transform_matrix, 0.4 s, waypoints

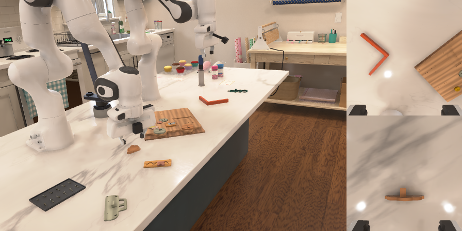R 436 -290 65, -10 4 -99, 39 92 0, 74. L 503 285 306, 0 0 -100, 0 -100 0, 80. Camera 1167 -1151 567, -50 80 -35, 86 51 -6
right matrix: -0.916 0.388 -0.098 0.436 0.386 0.922 0.042 -0.290 0.107 0.000 -0.994 0.065; gripper: 0.074
left matrix: 1.000 0.000 0.004 0.503 0.000 -1.000 -0.001 0.285 0.004 0.001 -1.000 0.306; gripper: 0.080

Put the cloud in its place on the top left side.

right matrix: -0.916 0.390 -0.098 0.431 0.388 0.921 0.040 -0.288 0.106 -0.001 -0.994 0.016
left matrix: 1.000 0.000 0.004 0.503 0.000 -1.000 -0.002 0.285 0.004 0.002 -1.000 0.306
